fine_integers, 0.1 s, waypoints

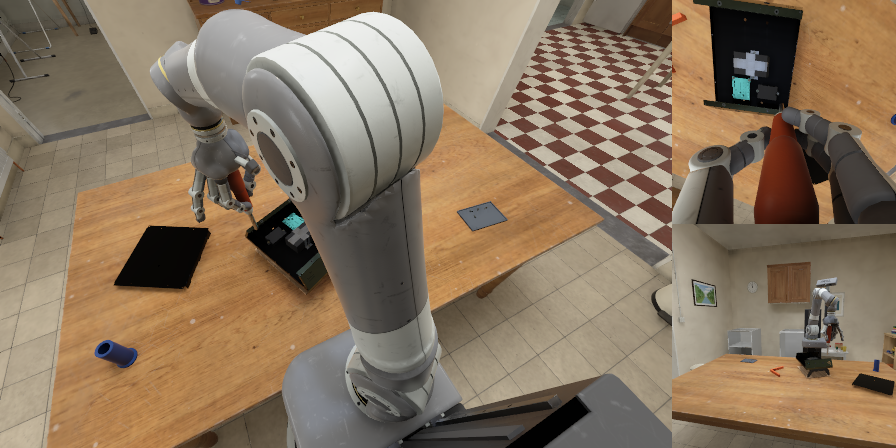R 530 138 289, 2 -2 -100, -47 88 -3, 18, tips 0 -24 175, 30 6 177, 0 18 178, -30 94 176. Base. Camera 8 124 776, 56 -26 -79, -42 -91 0
52980,13757,28913,-7635,30365,-425,1828,0,-2391,17460,3034,588,17717,0,1768,17768,-3034,9407,17593,0,0,0

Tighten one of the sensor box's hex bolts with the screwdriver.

53468,11938,26107,-7722,30395,-500,368,0,-55,16431,3034,-312,17417,0,-926,16383,-3034,9413,17586,28,-1,-4
